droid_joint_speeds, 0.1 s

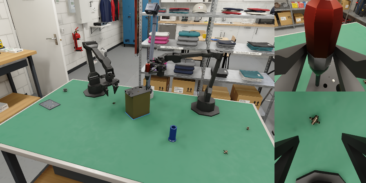R joints 57 -10 128 0 64 -3, 207 -245 852, -1 -1 -100, 86 -50 -1, 62. L joints 87 -6 106 -75 58 -88, 246 55 1082, 84 -45 -30, -47 -88 2, 33. Camera 1341 318 1507, -85 -26 -45, -29 96 0

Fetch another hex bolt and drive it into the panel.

[0.00, 0.00, 0.00, 0.00, 0.00, 0.00, 0.07, 0.03, -0.03, 0.13, -0.16, 0.00, 0.22, 0.58]
